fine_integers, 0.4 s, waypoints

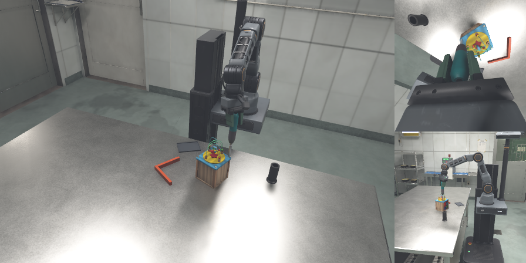R 97 -463 295, 15 -15 -98, -68 -73 1, 30. Base. Camera 270 -1441 872, -27 80 -54, 94 35 5
9683,-46275,29452,28348,-11070,2986,3035,0,0,0

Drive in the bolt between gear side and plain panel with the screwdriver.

9752,-46206,28888,28355,-11068,2956,0,-1,-1,-1
